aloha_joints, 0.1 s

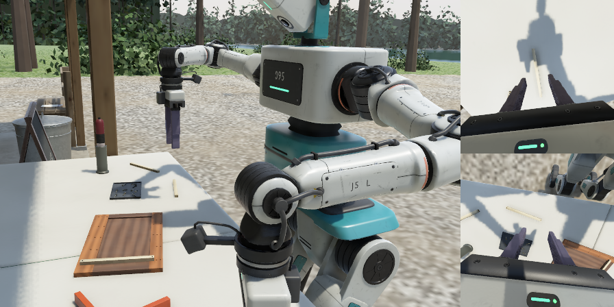R joints 127 77 -121 127 99 -89 48, 339 -328 938, 0 1 -100, 0 100 1, 56. L joints 63 74 -67 79 84 -85 -15, 445 532 828, 0 -1 -100, -32 -95 0, 56. Torso joints 330. Base. Camera 656 948 1257, -36 -90 -26, -93 37 2
[1.098, 1.294, -1.178, 1.381, 1.465, -1.481, -0.255, 0.44, 2.218, 1.350, -2.118, 2.225, 1.730, -1.557, 0.833, 0.44, 0.330, 0.000, 0.000, 0.000]

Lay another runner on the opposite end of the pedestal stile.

[1.094, 1.294, -1.178, 1.380, 1.465, -1.477, -0.248, 0.28, 2.217, 1.347, -2.118, 2.225, 1.730, -1.558, 0.836, 0.44, 0.330, 0.000, 0.000, 0.000]
